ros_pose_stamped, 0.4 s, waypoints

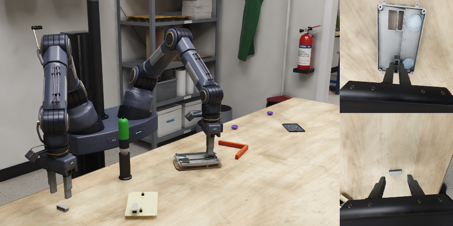R 468 -518 62, 0 0 -100, -98 -18 0, 53. L 571 77 52, 0 -2 -100, -81 59 -1, 12. Base. Camera 1499 -1109 644, -67 69 -28, 72 69 0
right_pose: {position: {x: 0.4679, y: -0.5178, z: 0.0623}, orientation: {x: 0.769, y: -0.640, z: 0.000, w: 0.000}}
right_gripper: {position: 0.0529}
left_pose: {position: {x: 0.5713, y: 0.0771, z: 0.0517}, orientation: {x: 0.452, y: -0.892, z: 0.008, w: 0.001}}
left_gripper: {position: 0.0119}
base: {forward: 0.0000, left: 0.0000, turn_left: 0.000}

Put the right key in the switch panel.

right_pose: {position: {x: 0.4681, y: -0.5180, z: 0.0613}, orientation: {x: 0.770, y: -0.638, z: 0.001, w: 0.001}}
left_pose: {position: {x: 0.5713, y: 0.0771, z: 0.0477}, orientation: {x: 0.452, y: -0.892, z: 0.008, w: 0.001}}
left_gripper: {position: 0.0005}
